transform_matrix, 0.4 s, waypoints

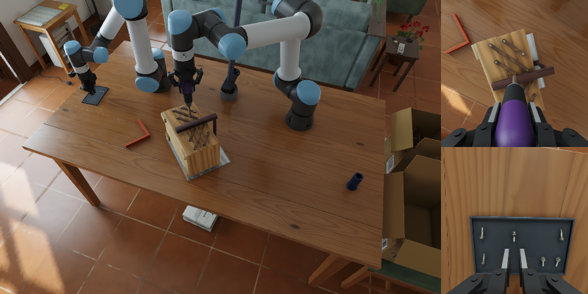R 280 -721 49, -1 -1 -100, -99 -12 1, 11. L 426 -41 396, 0 0 -100, -50 87 0, 35. Camera 1204 375 1169, -57 -20 -80, -34 94 0
right matrix: 0.123 -0.992 -0.008 0.280 -0.992 -0.123 -0.008 -0.721 0.007 0.009 -1.000 0.049; gripper: 0.011
left matrix: -0.865 -0.502 -0.001 0.426 -0.502 0.865 -0.002 -0.041 0.002 -0.001 -1.000 0.396; gripper: 0.035

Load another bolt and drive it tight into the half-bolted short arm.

right matrix: 0.123 -0.992 -0.008 0.280 -0.992 -0.123 -0.008 -0.721 0.007 0.009 -1.000 0.048
left matrix: -0.870 -0.494 -0.005 0.424 -0.494 0.870 -0.001 -0.041 0.005 0.002 -1.000 0.388; gripper: 0.026
